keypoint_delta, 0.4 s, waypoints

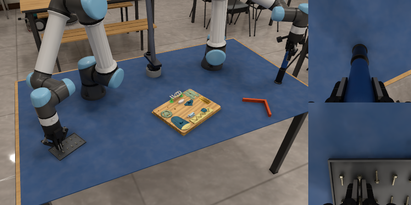R -435 896 792, 4 100 -4, 65 0 76, 2. L 806 733 1364, 0 100 0, 12 0 99, 32. Camera 925, 0 63 78, 100 -1 0

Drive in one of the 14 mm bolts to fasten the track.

R500500500497499497503499504 L500500500496501468503501532
